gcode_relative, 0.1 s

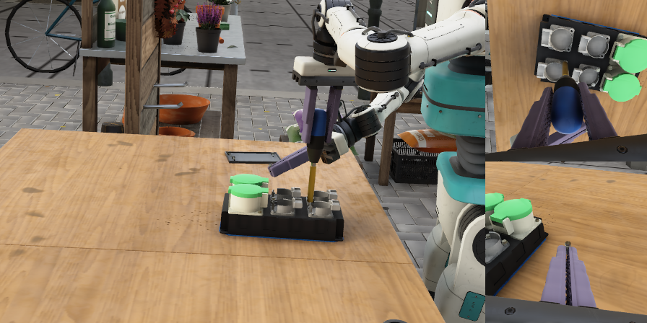R 455 -12 832, 78 47 -40, 45 -88 -15, 3. L 364 141 959, 6 -12 -99, 91 42 1, 36. Base. Camera 337 1789 1363, 10 -96 -27, -99 -12 6

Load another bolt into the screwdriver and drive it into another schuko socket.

T1 G91 G1 X1.8 Y9.0 Z-1.8 A-1.1 B-2.5 C0.7 S0.0
T2 G91 G1 X0.0 Y0.0 Z0.0 A0.0 B0.0 C0.0 S26.3
